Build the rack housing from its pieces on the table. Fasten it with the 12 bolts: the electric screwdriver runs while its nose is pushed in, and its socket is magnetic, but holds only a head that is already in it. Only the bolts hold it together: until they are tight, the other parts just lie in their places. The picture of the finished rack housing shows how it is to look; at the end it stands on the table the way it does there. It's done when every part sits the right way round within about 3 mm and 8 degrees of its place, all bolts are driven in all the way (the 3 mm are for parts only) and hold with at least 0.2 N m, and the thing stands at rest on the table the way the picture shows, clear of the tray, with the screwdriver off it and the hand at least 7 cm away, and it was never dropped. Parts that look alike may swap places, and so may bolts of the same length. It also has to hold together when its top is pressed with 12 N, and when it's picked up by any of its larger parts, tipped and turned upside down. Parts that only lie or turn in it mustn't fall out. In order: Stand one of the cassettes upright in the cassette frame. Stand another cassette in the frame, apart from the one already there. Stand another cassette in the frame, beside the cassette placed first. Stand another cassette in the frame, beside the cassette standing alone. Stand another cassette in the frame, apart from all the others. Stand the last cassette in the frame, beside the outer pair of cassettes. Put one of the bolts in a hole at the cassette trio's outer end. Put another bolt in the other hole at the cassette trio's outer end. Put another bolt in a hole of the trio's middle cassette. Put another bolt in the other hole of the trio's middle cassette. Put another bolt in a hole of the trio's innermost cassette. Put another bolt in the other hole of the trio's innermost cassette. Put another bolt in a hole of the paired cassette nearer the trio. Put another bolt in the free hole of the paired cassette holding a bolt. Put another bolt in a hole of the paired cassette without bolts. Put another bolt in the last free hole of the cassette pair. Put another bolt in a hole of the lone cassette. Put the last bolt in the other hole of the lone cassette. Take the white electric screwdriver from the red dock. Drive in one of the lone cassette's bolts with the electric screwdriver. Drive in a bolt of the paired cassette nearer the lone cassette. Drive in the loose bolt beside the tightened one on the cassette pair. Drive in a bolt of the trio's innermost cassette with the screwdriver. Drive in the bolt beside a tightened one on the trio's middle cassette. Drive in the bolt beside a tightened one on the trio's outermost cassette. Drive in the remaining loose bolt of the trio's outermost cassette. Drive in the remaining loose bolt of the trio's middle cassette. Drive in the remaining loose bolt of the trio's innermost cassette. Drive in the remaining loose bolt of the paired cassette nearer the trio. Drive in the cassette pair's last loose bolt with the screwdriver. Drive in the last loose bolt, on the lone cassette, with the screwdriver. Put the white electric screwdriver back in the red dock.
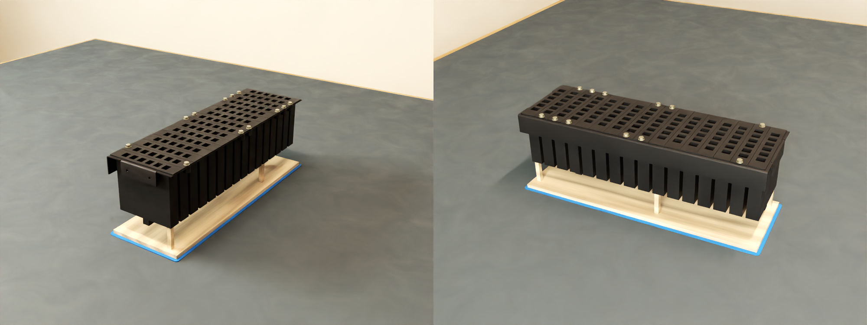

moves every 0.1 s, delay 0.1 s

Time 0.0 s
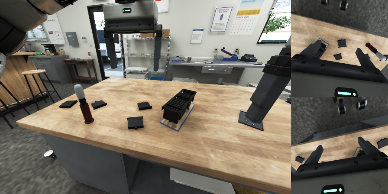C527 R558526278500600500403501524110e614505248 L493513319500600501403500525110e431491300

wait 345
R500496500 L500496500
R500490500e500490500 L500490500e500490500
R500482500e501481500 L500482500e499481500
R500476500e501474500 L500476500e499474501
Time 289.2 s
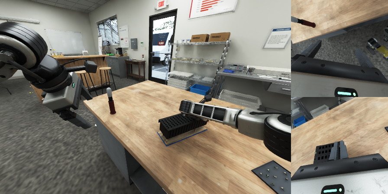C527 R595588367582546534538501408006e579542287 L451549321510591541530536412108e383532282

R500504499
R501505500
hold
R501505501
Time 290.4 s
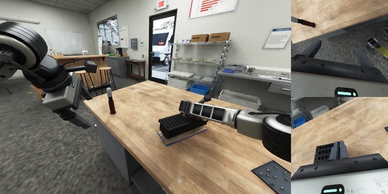C527 R595588368582545534538501407006e579543287 L451549321510591541530536412108e383532282

hold
R501507499
hold
R500508499
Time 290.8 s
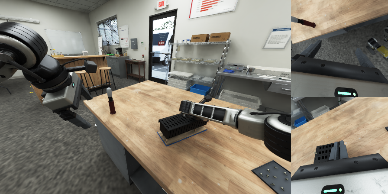C527 R595588368582545535538501408006e580542287 L451549321510591541530536412108e383532282

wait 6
R500506499
R500503499
hold
hold
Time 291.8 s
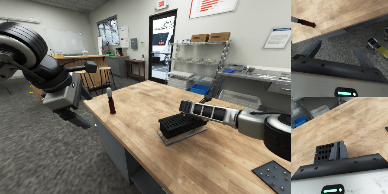C527 R595588367582546535538501408006e579542287 L451549321510591540530536412108e383532282

hold
hold
hold
R500503498
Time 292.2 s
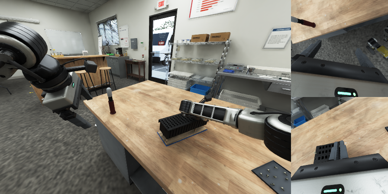C527 R595588367582546534538501408006e580542287 L451549321510591540530536412108e383532282

hold
R501503499
R502503500
hold
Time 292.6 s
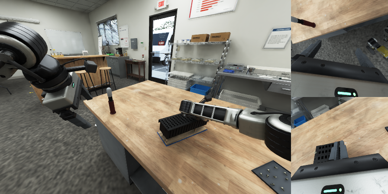C527 R595588367582546535538501408006e580542287 L451549321510591540530536412108e383532282

R502503501
R501503501
R500503501
R498503501
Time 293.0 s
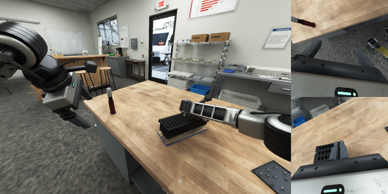C527 R595588367582546534538501408006e580542287 L451549321510591540530536412108e383532282

R497503501
R497503500
R498503499
R499503498
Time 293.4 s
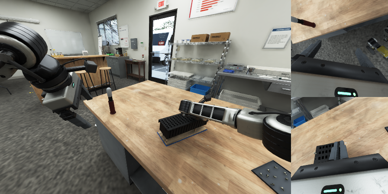C527 R595588368582546534538501408006e579542287 L451549321510591540530536412108e383532282

hold
R501503498
hold
R502503500
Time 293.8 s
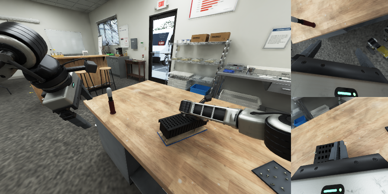C527 R595588367582546535538501408006e580542287 L451549321510591540530536412108e383532282

hold
R501503501
R500503502
R499504502
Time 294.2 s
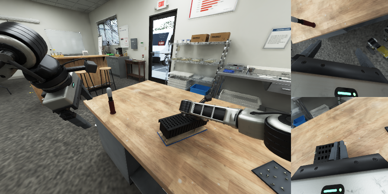C527 R595588367582546534538501408006e580542287 L451549321510591540530536412108e383532282

R498504502
R498504500
R498504499
R497505498
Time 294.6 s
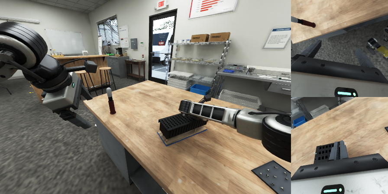C527 R595588368582545534538501407006e579543287 L451549321510591540530536412108e383532282

R498506498
R500507499
R501507500
hold
